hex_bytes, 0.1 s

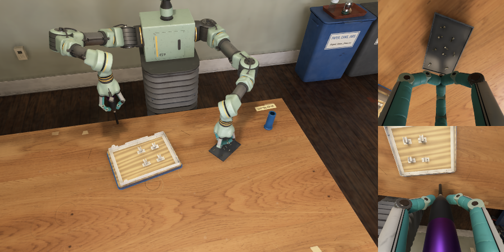R -326 894 953, 0 100 1, -98 0 18, 25, tips 0 -21 144, 17 10 144, -17 10 144. L 178 1091 903, -1 100 0, 100 1 8, 0, tips 0 8 131, 7 -4 131, -7 -4 130. Base. Camera 1165, 1 73 68, 100 -2 0

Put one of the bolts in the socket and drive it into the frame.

7EA7BF7D48297EA7FDEE78008008008008008008008008008197AE7B087D7BD995FFF800800800800800800800800800800800800
